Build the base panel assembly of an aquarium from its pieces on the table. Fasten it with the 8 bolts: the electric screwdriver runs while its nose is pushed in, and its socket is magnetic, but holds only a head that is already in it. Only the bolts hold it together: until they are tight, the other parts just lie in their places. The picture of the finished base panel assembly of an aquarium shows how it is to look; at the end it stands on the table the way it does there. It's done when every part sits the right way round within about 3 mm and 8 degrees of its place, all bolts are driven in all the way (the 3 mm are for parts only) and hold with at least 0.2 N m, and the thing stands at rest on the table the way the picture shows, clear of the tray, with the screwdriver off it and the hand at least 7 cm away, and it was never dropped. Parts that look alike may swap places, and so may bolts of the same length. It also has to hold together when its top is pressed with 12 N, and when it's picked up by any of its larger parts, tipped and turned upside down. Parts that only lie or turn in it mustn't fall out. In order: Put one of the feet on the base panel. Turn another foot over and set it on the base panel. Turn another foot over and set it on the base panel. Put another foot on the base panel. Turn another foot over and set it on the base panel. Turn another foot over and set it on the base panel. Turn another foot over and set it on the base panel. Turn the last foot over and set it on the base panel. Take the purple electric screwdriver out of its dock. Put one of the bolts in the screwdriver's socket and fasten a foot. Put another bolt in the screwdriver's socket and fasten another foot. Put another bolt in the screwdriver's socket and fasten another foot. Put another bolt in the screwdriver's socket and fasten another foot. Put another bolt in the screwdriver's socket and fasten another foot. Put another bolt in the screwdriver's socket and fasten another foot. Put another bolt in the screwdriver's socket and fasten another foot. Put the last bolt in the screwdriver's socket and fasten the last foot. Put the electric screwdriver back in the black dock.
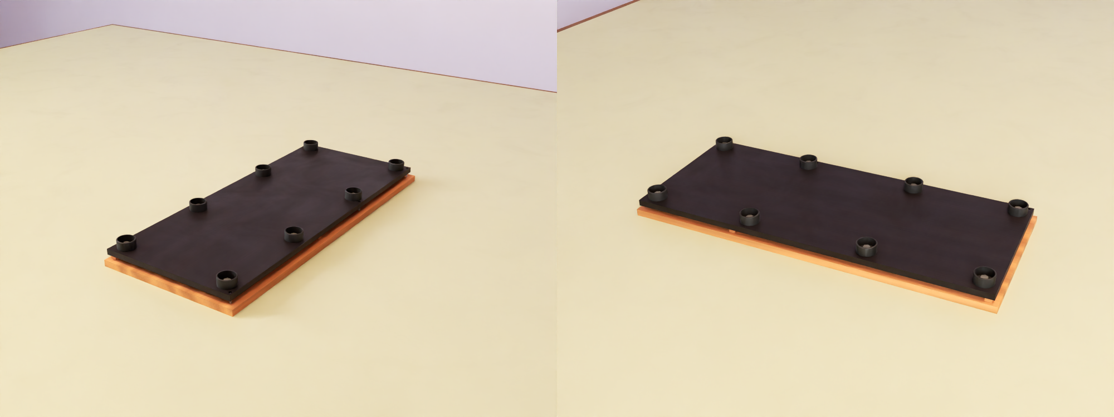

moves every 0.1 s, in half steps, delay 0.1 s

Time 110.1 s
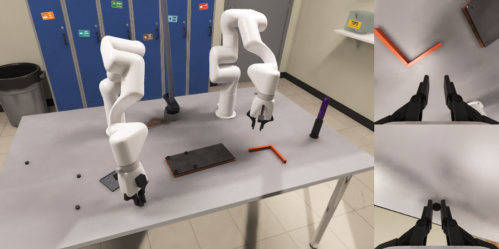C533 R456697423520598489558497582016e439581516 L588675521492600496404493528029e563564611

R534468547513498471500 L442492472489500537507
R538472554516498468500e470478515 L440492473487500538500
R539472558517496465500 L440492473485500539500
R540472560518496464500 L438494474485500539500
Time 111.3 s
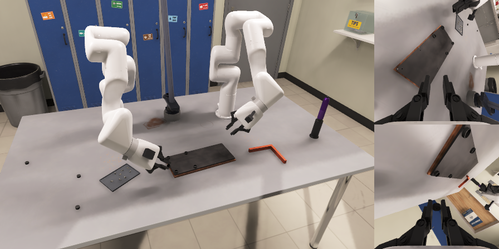C533 R480679456577561519530439574016e423571523 L551670504425561474434435538025e567564595

R540472560518496464500 L442488472486498540500
R542472561518496464500 L441490474486500540500
R538472557517498465500 L442490476487500538500
R539472558518498464500 L441490474487500538500
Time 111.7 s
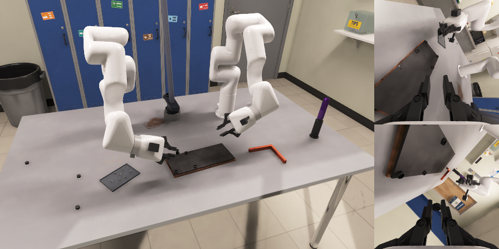C533 R488673468589537526511426567016e422571523 L539668499412537470453424544025e567566583

R538472557517498465500 L441490474487500538500e488528428
R539474556515496466500 L439492475488500535500
R544478551513496471500 L438492476489500529500
R545484541511498480500 L448496479493498520500
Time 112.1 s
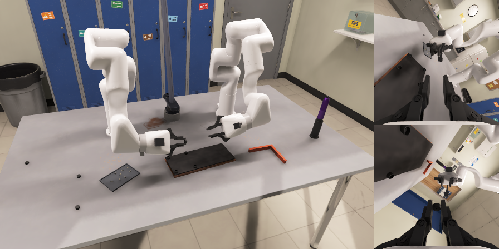C533 R496668479595511531491419558016e424573520 L526666493406511468473418551025e564571570

R540492530506500487500 L454498485496500514500
R533498520 L466500490
R521500508 L480500493
R511500503500500500500
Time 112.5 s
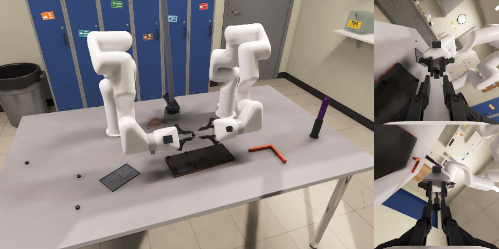C533 R505665486595499532482418554016e427574519 L517666490405501468482418554025e562575564

R503500501
L500500500
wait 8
L496500498
L491500496
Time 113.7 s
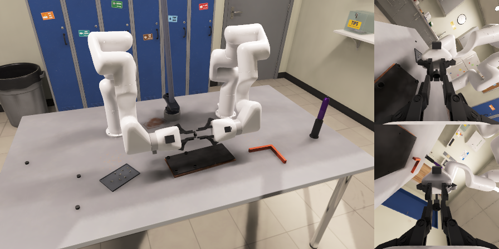C533 R506665486595499532482418554016e427574519 L516666489405500468482418554025e562575564

L486500496
L488500495
L490500494
L492500498
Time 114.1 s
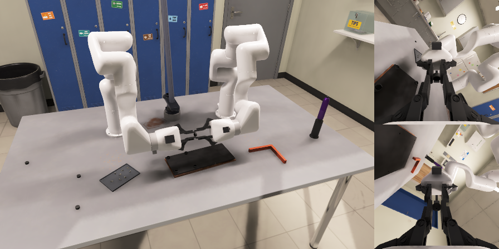C533 R506665486595499532482418554016e427574519 L514666489405500468482418554025e561575564

L496500500
hold
L497500499500500500485
hold
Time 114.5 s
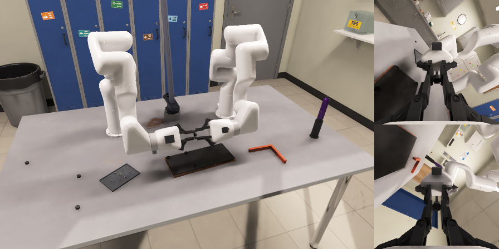C533 R506665486595499532482418554016e427574519 L513666488405500468481418554025e561575564

hold
hold
hold
hold
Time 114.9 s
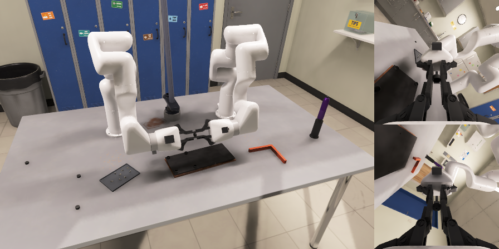C533 R506666486595500531482418554016e427574519 L513666488405500468481418554016e561575564

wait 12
R501500502500500500514
R501500502500500500510
hold
L500500500
